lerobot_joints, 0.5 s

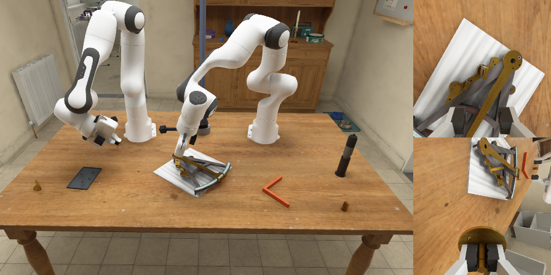R joints -78 -8 53 157 58 73 -49, 379 -374 168, 5 81 -58, 33 54 78, 9. L joints 21 18 29 127 23 35 -65, 399 -87 162, -23 -29 -93, -97 11 20, 33. Camera 1387 28 822, -85 0 -53, -1 100 1
{"right_j1.pos": -78.4, "right_j2.pos": -8.0, "right_j3.pos": 52.6, "right_j4.pos": 157.3, "right_j5.pos": 58.0, "right_j6.pos": 72.8, "right_j7.pos": -48.9, "right_grip.pos": 12, "left_j1.pos": 20.6, "left_j2.pos": 17.8, "left_j3.pos": 28.9, "left_j4.pos": 127.2, "left_j5.pos": 22.5, "left_j6.pos": 35.4, "left_j7.pos": -64.9, "left_grip.pos": 41}

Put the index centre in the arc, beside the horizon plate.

{"right_j1.pos": -69.1, "right_j2.pos": -2.3, "right_j3.pos": 56.4, "right_j4.pos": 156.5, "right_j5.pos": 77.9, "right_j6.pos": 77.4, "right_j7.pos": -45.2, "right_grip.pos": 0, "left_j1.pos": 4.5, "left_j2.pos": 18.8, "left_j3.pos": 33.6, "left_j4.pos": 125.4, "left_j5.pos": 56.5, "left_j6.pos": 48.8, "left_j7.pos": -84.0, "left_grip.pos": 56}
